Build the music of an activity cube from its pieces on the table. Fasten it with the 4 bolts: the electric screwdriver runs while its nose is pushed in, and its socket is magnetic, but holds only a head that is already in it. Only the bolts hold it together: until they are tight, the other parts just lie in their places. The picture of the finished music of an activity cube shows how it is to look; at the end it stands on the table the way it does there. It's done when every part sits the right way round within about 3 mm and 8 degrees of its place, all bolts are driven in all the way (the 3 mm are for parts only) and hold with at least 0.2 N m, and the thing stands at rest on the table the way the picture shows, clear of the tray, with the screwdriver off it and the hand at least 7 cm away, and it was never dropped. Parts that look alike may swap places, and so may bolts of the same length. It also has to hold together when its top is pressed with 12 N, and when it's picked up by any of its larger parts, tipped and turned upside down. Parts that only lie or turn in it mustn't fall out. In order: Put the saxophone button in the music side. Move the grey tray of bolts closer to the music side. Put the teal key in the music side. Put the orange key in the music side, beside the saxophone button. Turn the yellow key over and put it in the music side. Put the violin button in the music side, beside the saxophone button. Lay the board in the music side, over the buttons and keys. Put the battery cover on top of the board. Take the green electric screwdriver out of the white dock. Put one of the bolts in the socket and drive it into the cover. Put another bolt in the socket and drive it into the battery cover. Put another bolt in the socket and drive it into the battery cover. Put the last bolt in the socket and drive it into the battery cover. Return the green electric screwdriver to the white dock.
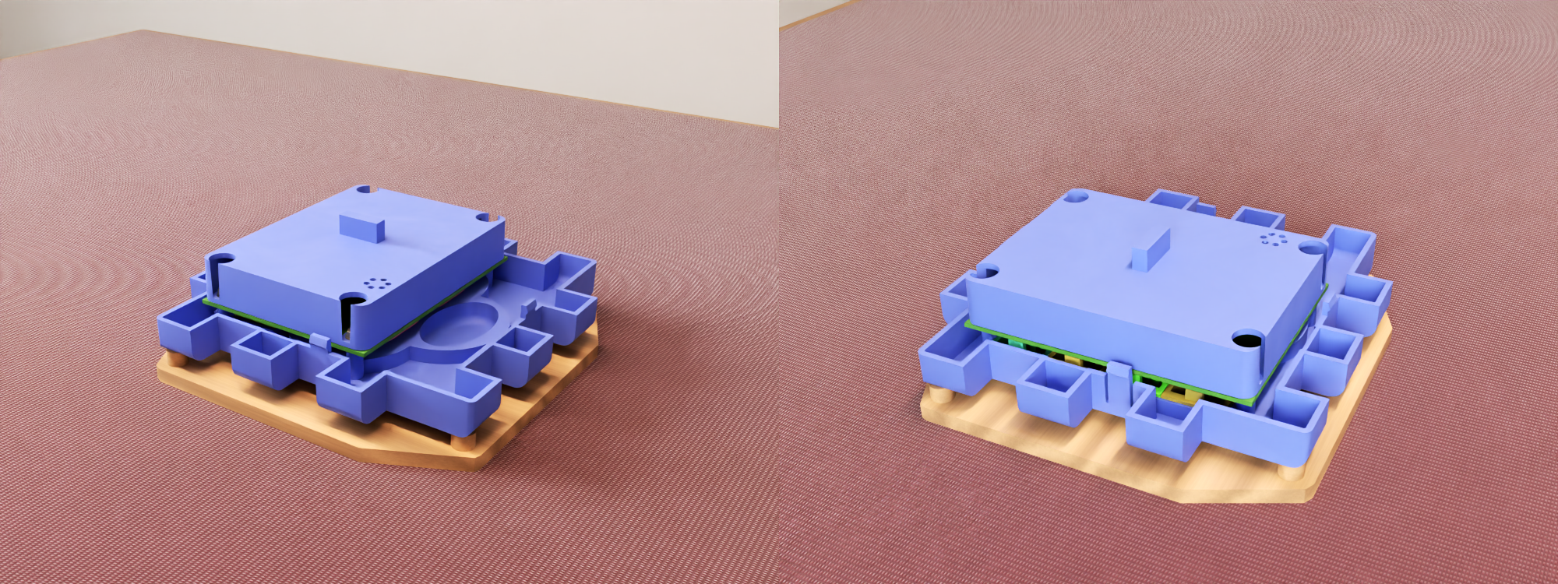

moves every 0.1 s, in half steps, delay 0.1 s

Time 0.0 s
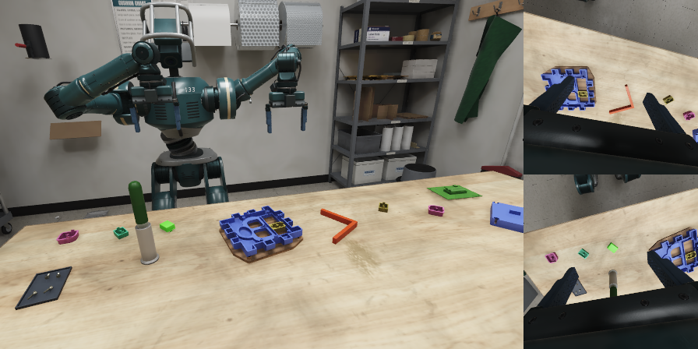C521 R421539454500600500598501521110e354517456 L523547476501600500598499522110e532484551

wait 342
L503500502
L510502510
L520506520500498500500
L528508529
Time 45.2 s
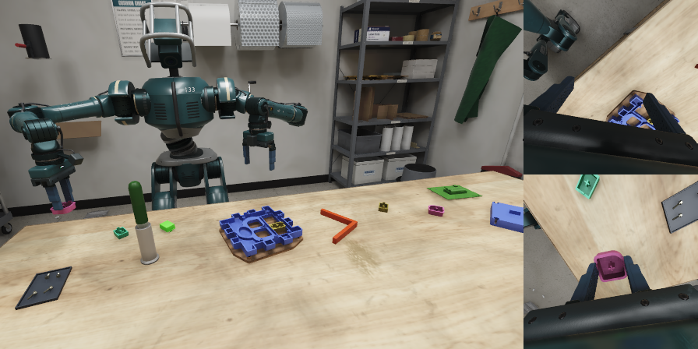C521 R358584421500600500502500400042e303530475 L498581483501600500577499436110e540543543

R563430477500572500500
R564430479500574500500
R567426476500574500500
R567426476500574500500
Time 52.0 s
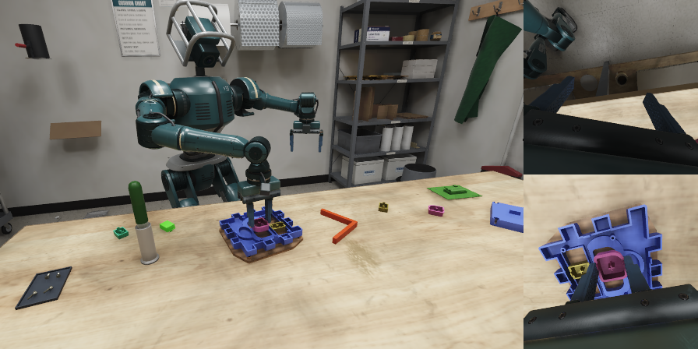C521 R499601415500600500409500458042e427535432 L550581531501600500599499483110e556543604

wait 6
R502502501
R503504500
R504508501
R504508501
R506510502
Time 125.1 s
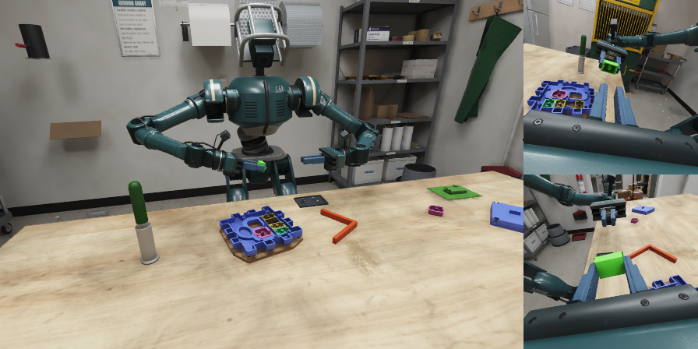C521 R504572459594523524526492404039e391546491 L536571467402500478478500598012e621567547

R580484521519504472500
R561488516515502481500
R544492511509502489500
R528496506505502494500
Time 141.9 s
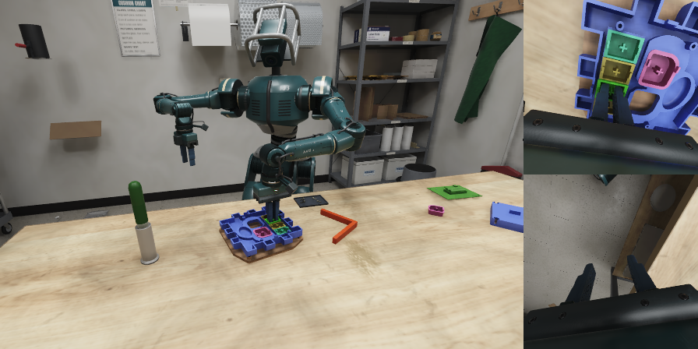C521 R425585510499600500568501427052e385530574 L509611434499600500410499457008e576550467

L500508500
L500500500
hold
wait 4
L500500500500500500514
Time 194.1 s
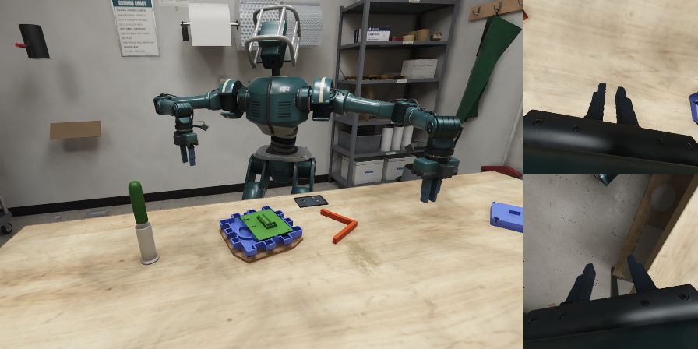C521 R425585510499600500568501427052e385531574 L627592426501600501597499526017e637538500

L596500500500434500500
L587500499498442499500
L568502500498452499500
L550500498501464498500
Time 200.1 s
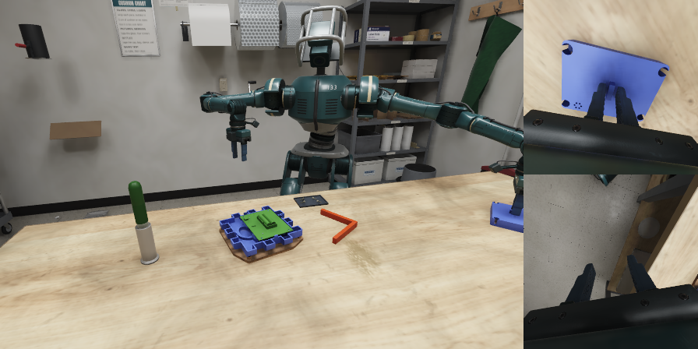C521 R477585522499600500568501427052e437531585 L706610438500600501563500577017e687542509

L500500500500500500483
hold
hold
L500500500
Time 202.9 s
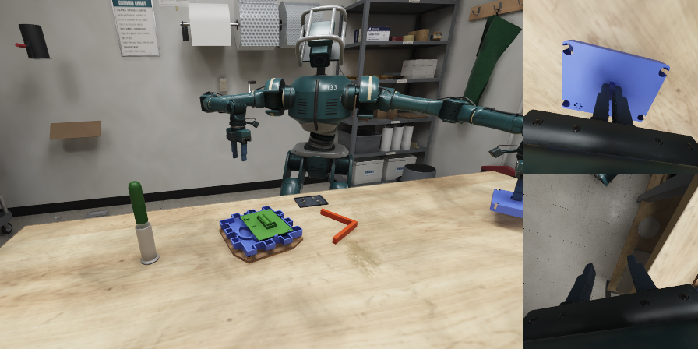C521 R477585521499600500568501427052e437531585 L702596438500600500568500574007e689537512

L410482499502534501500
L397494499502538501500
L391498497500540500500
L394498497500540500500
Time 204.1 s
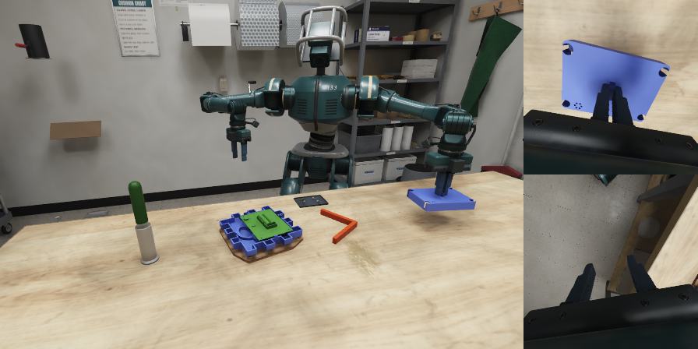C521 R477585521499600500568501427052e437531585 L638592437501600500600499500007e679544500

L394498500500540500500
L394498500500540500500
L393500498499540502500
L393500498499540502500
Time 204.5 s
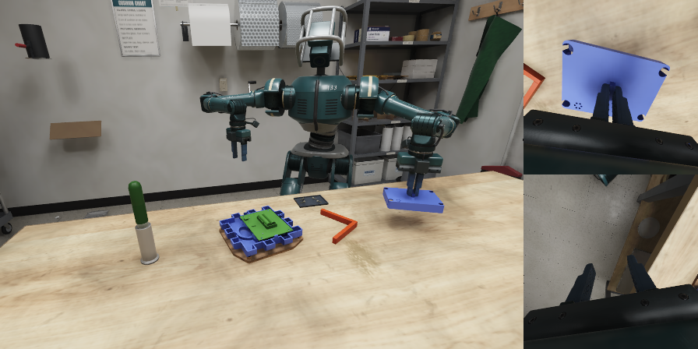C521 R477585521499600500568501427052e437531585 L616592437501600501596500471007e667548491

L394502500500540500500e428502462
L395502502500540500500
L396500501499540502500
L394500500499540502500
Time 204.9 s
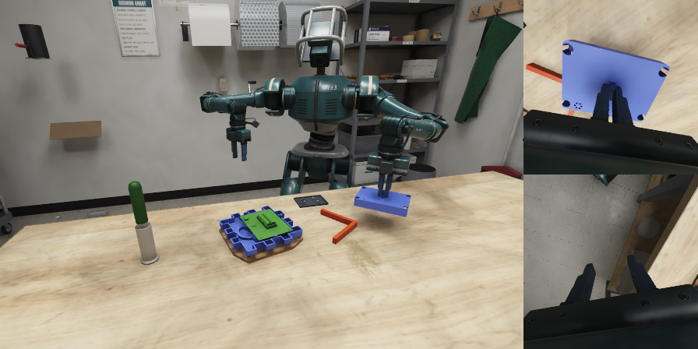C521 R477585521499600500568501427052e437531585 L593592437501600501583500444007e651549483

L393500498500540500500
L394500500498540499500
L402498500497538500500
L416498501499532502500
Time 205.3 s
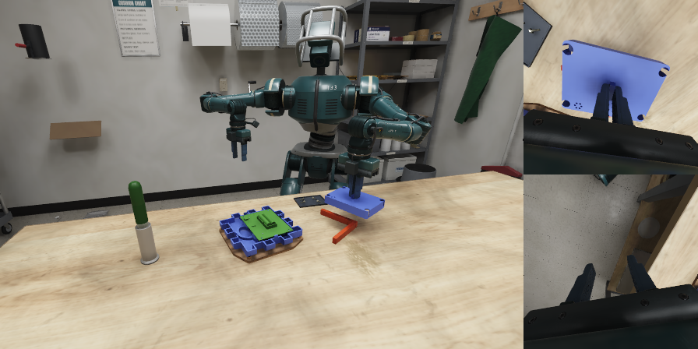C521 R477585521499600500568501427052e437531585 L571592437501600500563500422007e632549478

L432500500500526500500
L450500497500520500500
L470498497499512502500
L484498498499506502500
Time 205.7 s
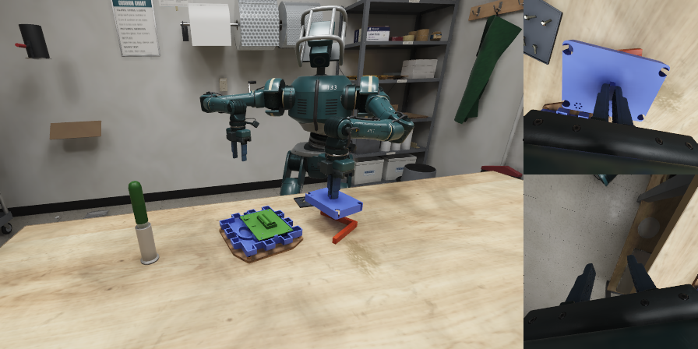C521 R477585521499600500568501427052e437531585 L556592437501600500545500411007e618547477

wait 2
L500500500
hold
B501499500
B502496500
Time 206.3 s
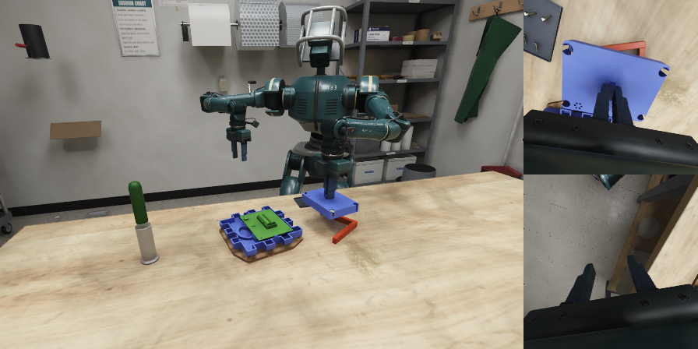C521 R477585521499600500568501427052e437531585 L553592437500600499543499410007e616547477

B505490500
B509484500
B513478500
L498500499501500498500 B515473500
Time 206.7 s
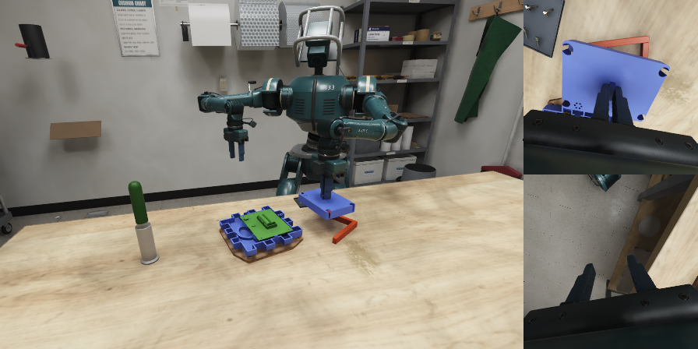C521 R473585521499600500568501427052e433531585 L549592436500600499543499410007e612547477

B517469500
B519467499
B520465499
B521463500
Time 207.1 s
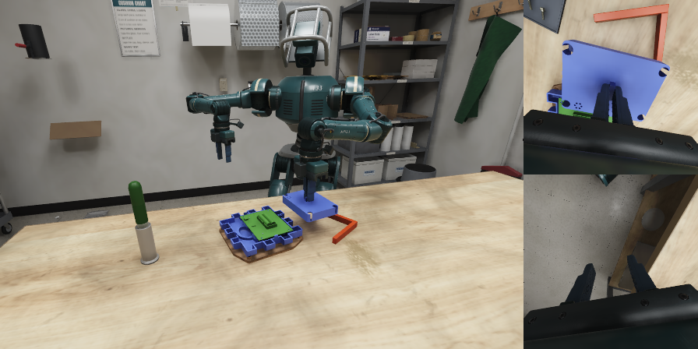C521 R461585518499600500568501427052e419531582 L537592434501600500543500410007e598546474

B521463500
B520465500
B519467500
B517470500
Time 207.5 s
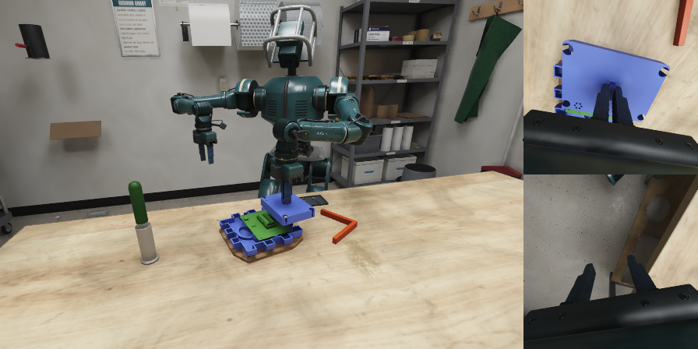C521 R441585514499600500568501427052e402531579 L517592429501600500543500410007e580546470

B515473500
B512478500
B509484500
B506490499
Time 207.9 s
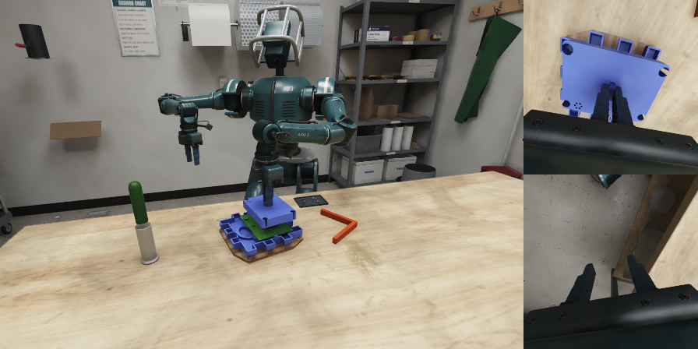C521 R428585512500600500568501427052e389531576 L504592427501600500543500410007e567546468

hold
hold
hold
hold
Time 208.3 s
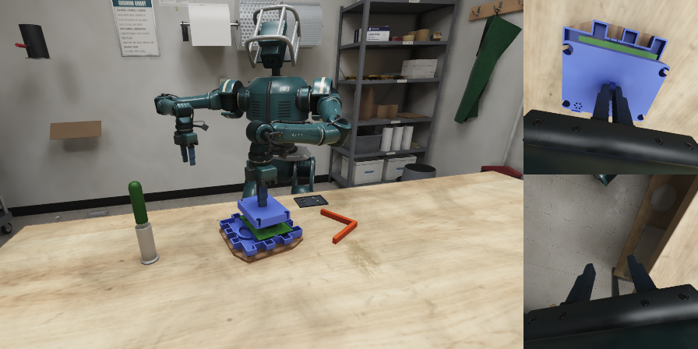C521 R425585511500600500568501427052e386531576 L501592426501600500543500410007e564546467

L500500500
hold
hold
hold
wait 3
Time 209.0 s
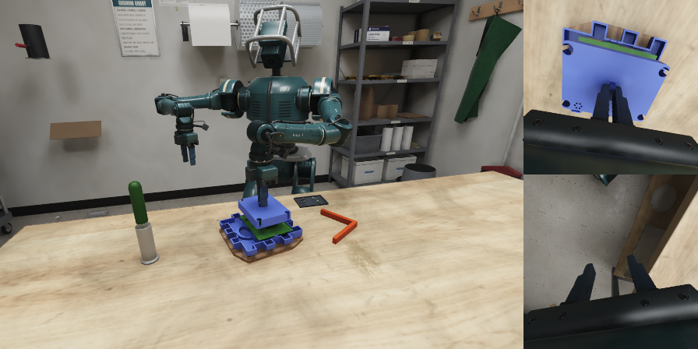C521 R425585511499600500568501427052e386531576 L501592426501600500543500410007e564546467

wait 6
L500500500
L500502500
L502506501
L503510500
L503510500
L503510500
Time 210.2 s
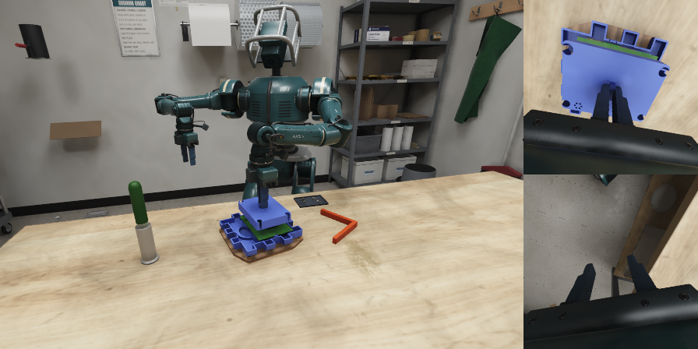C521 R425585511499600500568501427052e386531576 L502593426501600500543500410007e564547467

L503510500
L501510498
L501510498
L500510500499500502500
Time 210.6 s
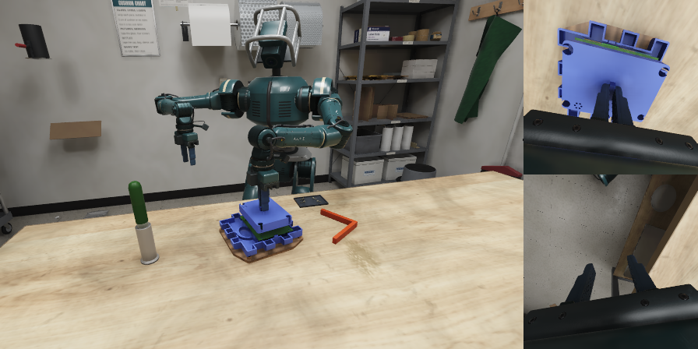C521 R425585511499600500568501427052e386531576 L502596426501600500543500410007e565548467

L503510500
L503510500
L500508500
L499508502
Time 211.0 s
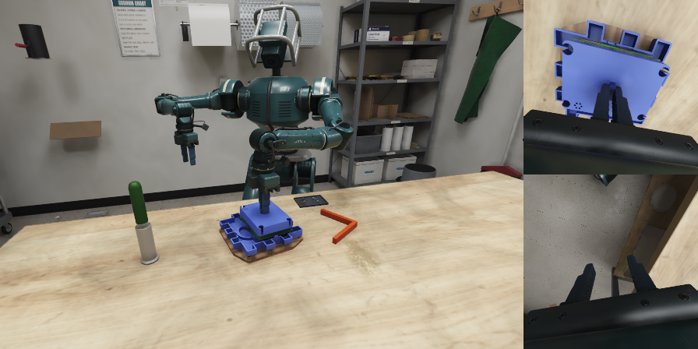C521 R425585511499600500568501427052e386531576 L503598426500600499543499410007e565549468

L500508500
L500508500
L500508500
L500508500
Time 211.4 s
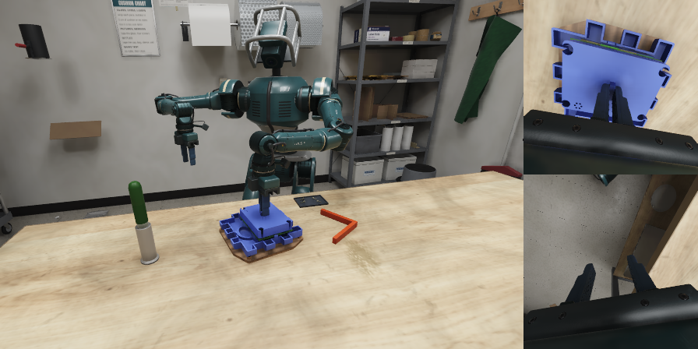C521 R425585511499600500568501427052e386531576 L502600426500600499543499410007e565550468

L501506498
hold
L500500500
hold
hold
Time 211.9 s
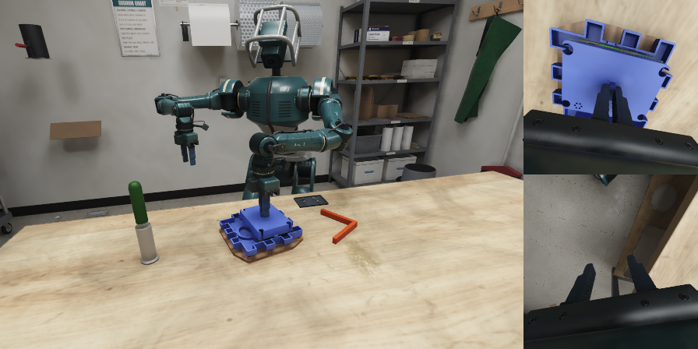C521 R425585511499600500568501427052e386531576 L502601426500600499543499410007e565551468

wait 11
L500500500500500500514
L500500500500500500508
hold
hold
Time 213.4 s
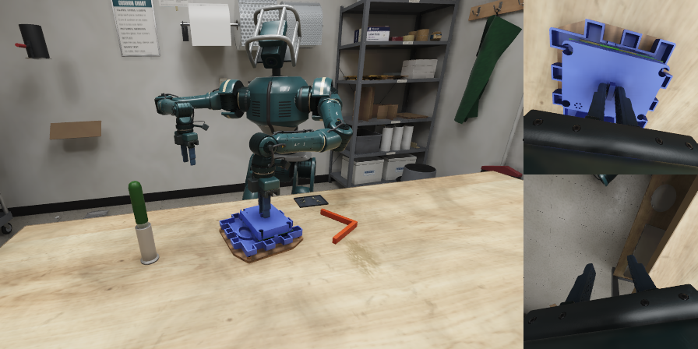C521 R425585511499600500568501427052e386531576 L503601426500600499543499410015e565551468

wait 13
R498500499 L500498500
R494496498500504500500 L502494501
R486492495500512500500 L502486501
R475484491500520500500 L502480501
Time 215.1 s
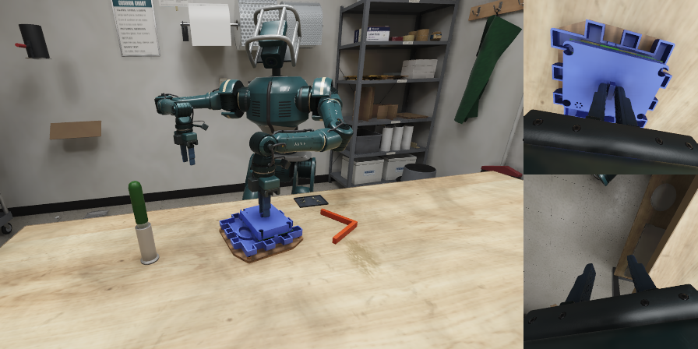C521 R424584511499600500566501425052e386531576 L503600426500600499543499410015e565550468

R462476484500530500500 L500476500
R449466478500542500500 L500472500
R437460474500550500500 L500472500
R424454472500556500500 L500478500
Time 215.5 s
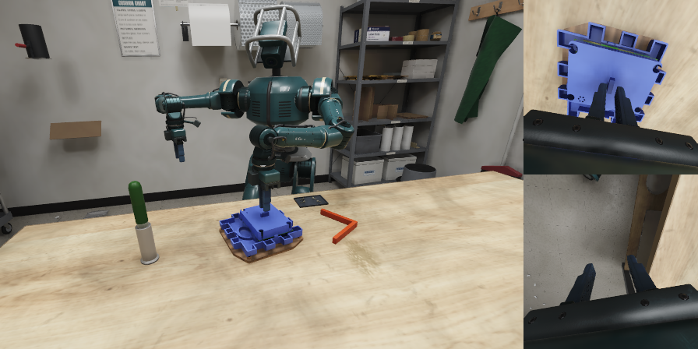C521 R415579507500600501546501411052e386530576 L503595426500600499543499410015e566549467

R418450470500562500500 L498486499
R417448467499564502500 L498492499
R419450468499562502500
R419450471500562500500
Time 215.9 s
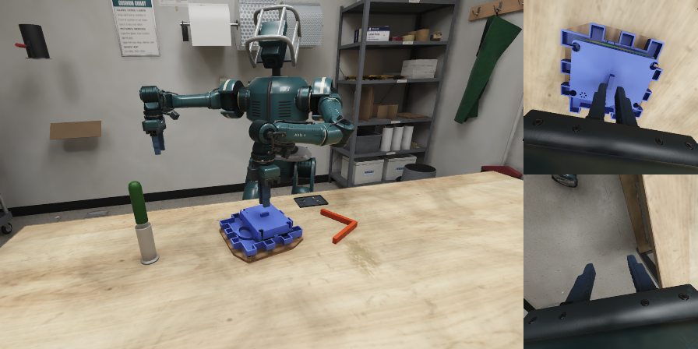C521 R398568501500600500502500400052e386528574 L503592426500600499543499410015e565547467

R421452472500562500500
R425456473499560502500
R434458474500554503500
R447466480502544501500e506480469
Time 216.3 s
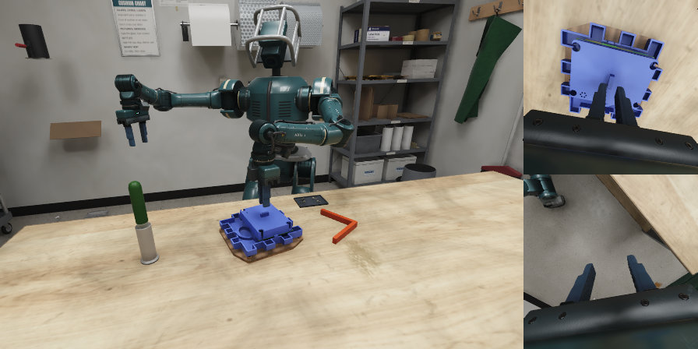C521 R382558495501600500459501409052e386526568 L503592426500600499543499410015e565547467

R459474484500532500500
R473484489499520502500
R484492495499512502500
R491496498499506502500
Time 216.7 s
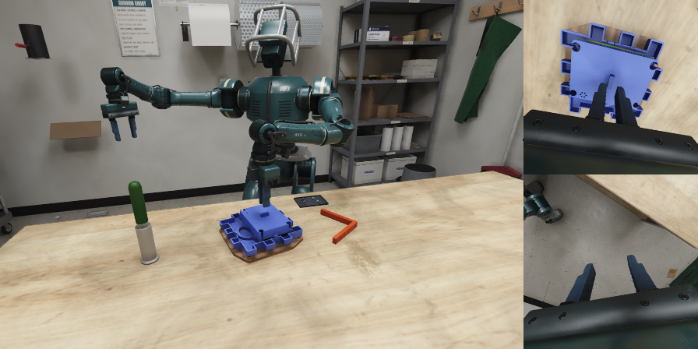C521 R374553492501600501440501420052e387523563 L503592426500600499543499410015e565547467

hold
hold
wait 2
B500498505
B501493514
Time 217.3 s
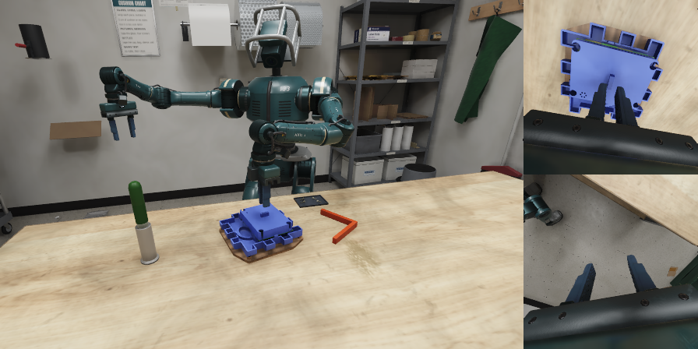C521 R373553492500600500439500421052e387523562 L503592426500600499543499410015e565547467

B502487526
B503482537
B504477548
B506473557
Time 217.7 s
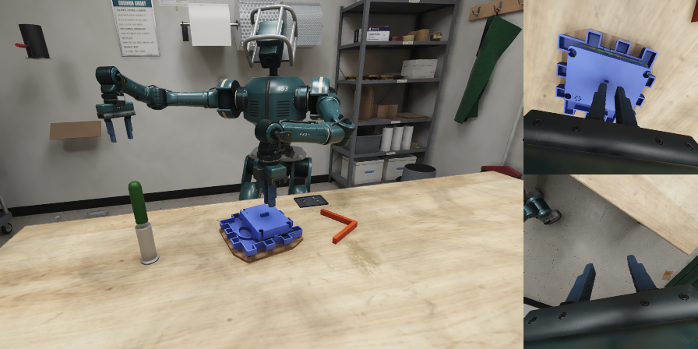C521 R374553483500600500445500417052e383523554 L508592426500600499549499413015e568547471

B507470564
B507468570
B507466574
B508463578
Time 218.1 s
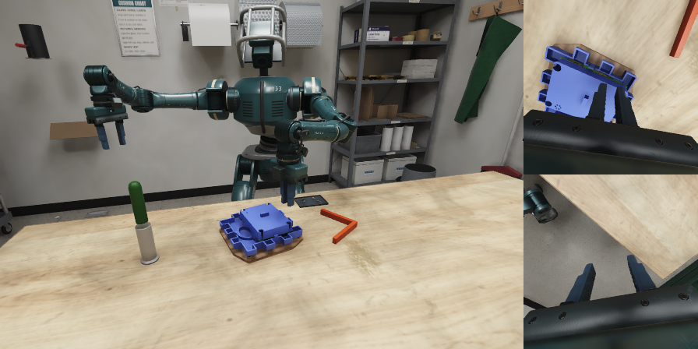C521 R379553462500600500458500409052e377523530 L520592426500600499562499422015e573547482

B508463579
B508464578
B508464576
B508466573
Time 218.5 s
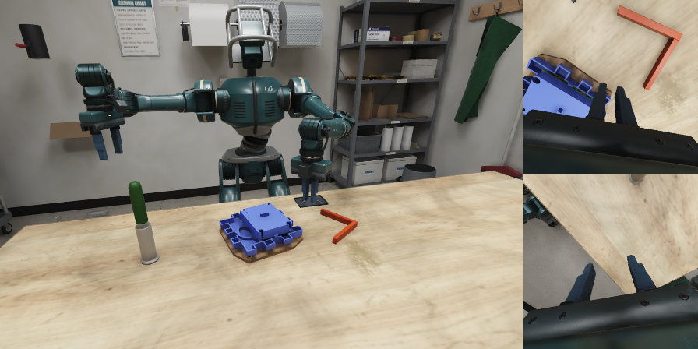C521 R394553431500600500483500401052e374523499 L539592432500600499580499440015e576547497

B507469566
B506472560
B504476551
B503481541
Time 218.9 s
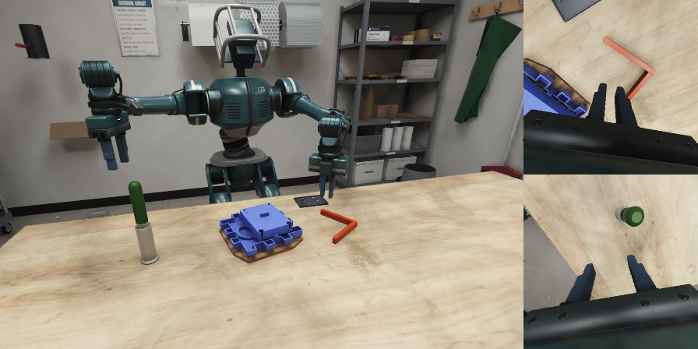C521 R411553409500600500503500400052e378523472 L553592439500600500590499457015e576547510

B502486530
B502491519
hold
hold
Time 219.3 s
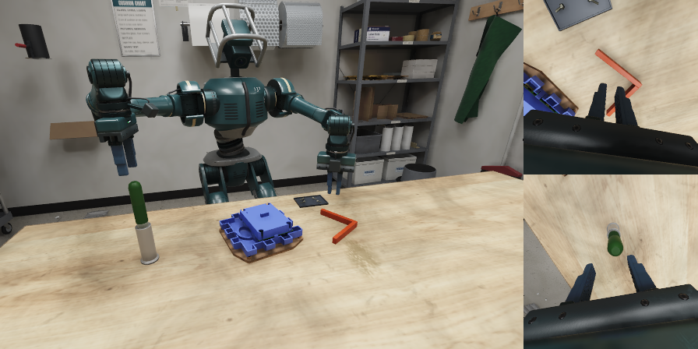C521 R421553400500600500512500401052e381523460 L559592444501600500594499466015e575547517

hold
hold
hold
hold
hold
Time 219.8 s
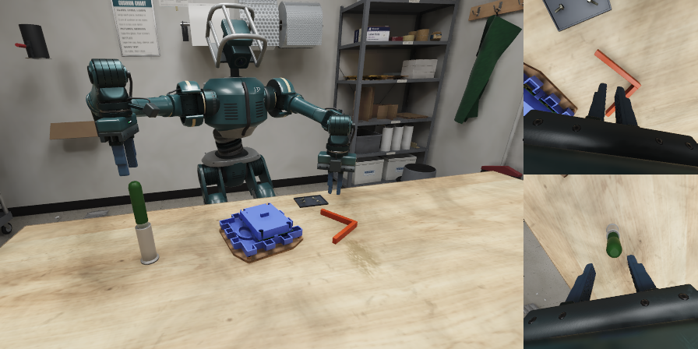C521 R421553400500600500513500401052e382523459 L559592444501600500594499466015e575547517

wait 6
R502508497
R505516494
R506530492
R509540492
